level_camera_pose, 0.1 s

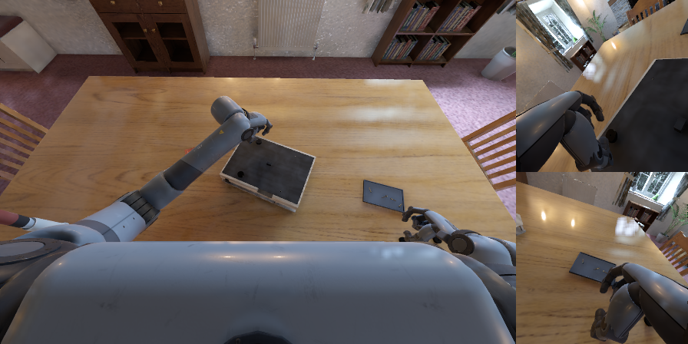R 469 579 105, -28 96 0, 47 14 87, 15, tips 18 24 108, 26 69 109, 6 44 75, -13 41 66. L 2 553 449, 3 100 3, -71 4 -70, 16, tips 17 -24 107, 26 -68 109, 6 -44 75, -13 -41 66. Base. Head 0 62. Camera 649, 0 88 47, 100 0 0
R617645276472596500547514587015t500500500i500500500m500500500r500500500 L500638362503600503429504430016t500500500i500500500m500500500r500500500 B500500500 E500500

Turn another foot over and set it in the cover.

R624650270492600502549502587015i500499500 L501638362503600503429504430016
